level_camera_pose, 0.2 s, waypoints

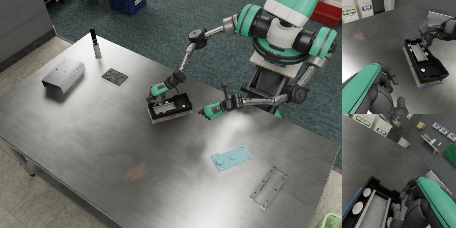R -99 1285 1133, -23 97 -6, -94 -24 -23, 12, tips 17 28 107, 18 66 107, 7 43 74, -10 40 66, -22 39 60. L 185 1226 1035, -12 79 60, 91 -15 38, 16, tips 17 -25 107, 17 -69 108, 6 -43 74, -9 -40 66, -22 -39 60. Base. Camera 1349, 0 77 63, 100 1 0
R475821533477597494406476477012t500500500i500500500m500500500r500500500l500500500 L546807509488579560591485538016t500500500i500500500m500500500r500500500l500500500 B500500500

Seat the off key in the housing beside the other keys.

R476822534477597494406476477012 Li500501500m500500499r500501500l501500500
